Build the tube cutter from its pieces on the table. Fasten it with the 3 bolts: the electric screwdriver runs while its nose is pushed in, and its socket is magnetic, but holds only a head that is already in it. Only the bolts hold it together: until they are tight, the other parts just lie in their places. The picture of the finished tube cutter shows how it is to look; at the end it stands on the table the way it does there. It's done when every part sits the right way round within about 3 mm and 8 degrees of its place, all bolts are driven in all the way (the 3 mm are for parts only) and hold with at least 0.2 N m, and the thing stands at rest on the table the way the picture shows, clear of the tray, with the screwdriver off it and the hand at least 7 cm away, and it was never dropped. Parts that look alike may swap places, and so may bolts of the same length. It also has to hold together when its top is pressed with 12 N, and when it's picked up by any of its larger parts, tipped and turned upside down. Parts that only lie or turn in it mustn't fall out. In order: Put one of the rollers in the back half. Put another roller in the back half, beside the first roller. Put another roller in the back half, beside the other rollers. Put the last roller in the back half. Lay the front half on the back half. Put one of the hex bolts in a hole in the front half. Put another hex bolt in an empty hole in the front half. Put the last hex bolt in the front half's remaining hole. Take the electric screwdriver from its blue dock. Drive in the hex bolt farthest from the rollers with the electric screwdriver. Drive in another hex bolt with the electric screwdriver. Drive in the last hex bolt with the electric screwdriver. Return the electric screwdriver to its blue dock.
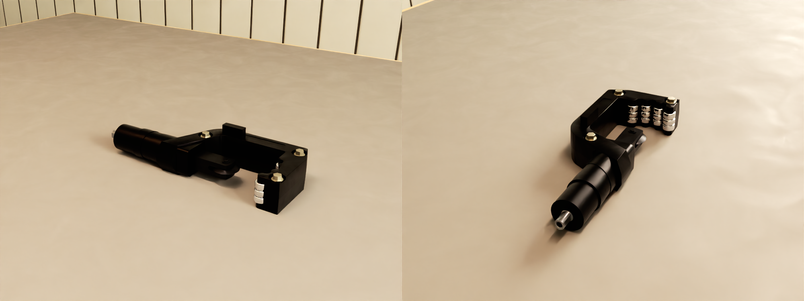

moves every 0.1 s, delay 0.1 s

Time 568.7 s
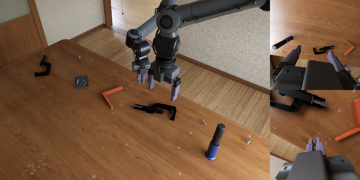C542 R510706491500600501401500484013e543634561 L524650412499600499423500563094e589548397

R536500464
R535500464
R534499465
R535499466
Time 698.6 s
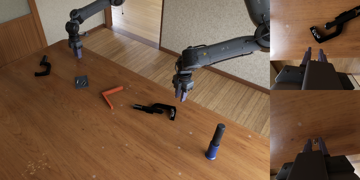C542 R398723584501600500426501568026e468625604 L555703460499600499440500580027e619602435

R500505500
hold
hold
R500500500500500500474
hold
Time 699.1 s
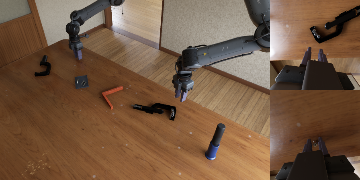C542 R398724584501600500426501568026e467625604 L555703459499600499440500580027e619602435

hold
hold
hold
hold
hold
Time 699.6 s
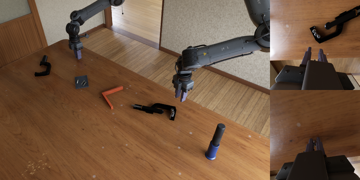C542 R398724584501600500426501568013e467625604 L555703459499600499440500580027e619602435

hold
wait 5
R500495500
R499487500
R499479500
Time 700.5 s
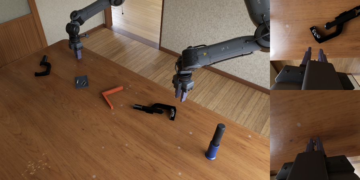C542 R398723584501600500426500568013e468625605 L555703459499600499440500580027e619602435

R500472499
R501471500
R500474500
R500481499
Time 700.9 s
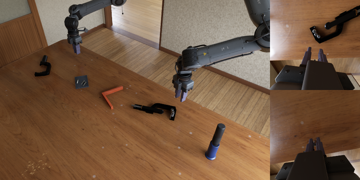C542 R398711584500600500426500568013e471626605 L555703460499600499440500580027e619602435

R500487499
R500493500
hold
hold
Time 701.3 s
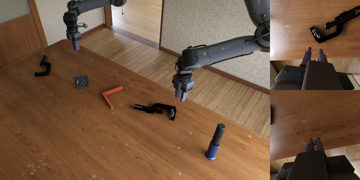C542 R398706583501600500426501568013e470626605 L555703459499600499440500580027e619602435

hold
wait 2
B500503500
B501511500
R501500500 B502522500
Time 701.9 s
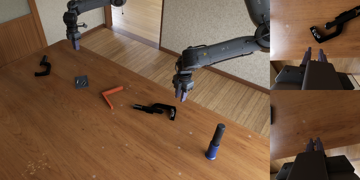C542 R399706583501600500426500568013e472626603 L556703459499600499440500580027e620602434

B503532500
B504540500
B504548500
B505555500
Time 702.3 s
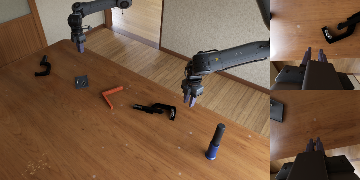C542 R411706571501600500426501568013e484626591 L568703446499600499440500580027e633602422

B505560500
B506564500
B506566500
B506566500
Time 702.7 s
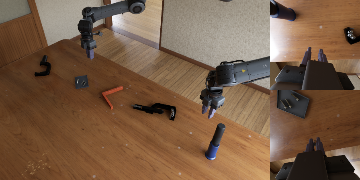C542 R432706551501600500426501568013e504626572 L589703427499600499440500580027e653602402

B506565500
B506563500
B505559500
B505553500
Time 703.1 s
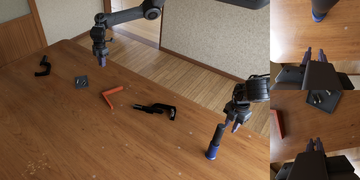C542 R452706531501600500426501568013e524626552 L609703407499600499440501580027e673602383

B504546500
B504538500
B503529500
B502520500
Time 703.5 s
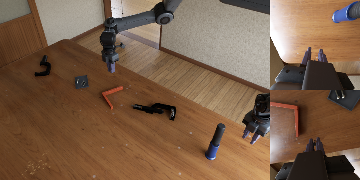C542 R465706518501600500426501568013e537626540 L622703394499600499440500580027e685602370

B501510500
hold
hold
hold
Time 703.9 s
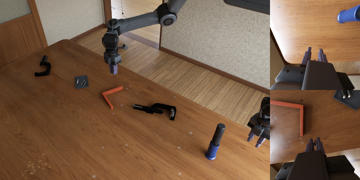C542 R466706517501600500426500568013e538626538 L623703393499600499440500580027e687602369

hold
hold
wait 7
R501500499
R506500494
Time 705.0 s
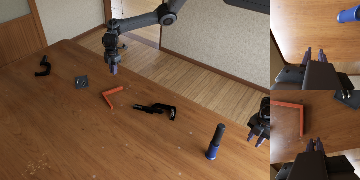C542 R466706517501600500426501568013e538626538 L623703393499600499440500580027e687602369

R514501487
R523501477
R530501470
R533500466
